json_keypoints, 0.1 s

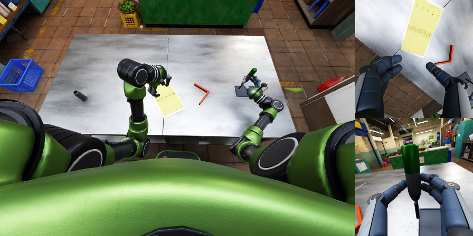R 642 -424 924, 99 16 -4, 16 -98 -8, 23, tips 0 -20 145, 12 19 146, -12 20 146. L 448 103 1045, 17 -4 -99, 70 -70 14, 50, tips 0 34 145, 12 -33 146, -12 -32 146. Base. Camera 89 2 1577, 36 2 -93, 6 -100 0
{"right": {"points": [523.5, -443.5, 929.5, 638.3, -402.7, 926.2, 645.2, -444.9, 922.8], "thumb": [0.0, -20.5, 144.9], "index": [11.5, 19.4, 146.1], "middle": [-11.5, 19.7, 145.8]}, "left": {"points": [427.4, 106.8, 1163.4, 471.9, 78.3, 1050.2, 423.2, 126.9, 1040.2], "thumb": [0.0, 34.2, 145.2], "index": [11.5, -32.8, 146.3], "middle": [-11.5, -32.3, 146.2]}, "base": [0.0, 0.0, 0.000]}

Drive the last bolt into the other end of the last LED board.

{"right": {"points": [543.4, -484.1, 921.7, 663.1, -468.1, 919.2, 663.5, -496.5, 918.0], "thumb": [0.0, -0.3, 136.9], "index": [11.5, 1.2, 138.8], "middle": [-11.5, 3.0, 139.3]}, "left": {"points": [427.6, 106.9, 1163.4, 472.1, 78.3, 1050.2, 423.2, 127.0, 1040.1], "thumb": [0.0, 33.4, 145.4], "index": [11.5, -32.3, 145.7], "middle": [-11.5, -32.6, 146.3]}}
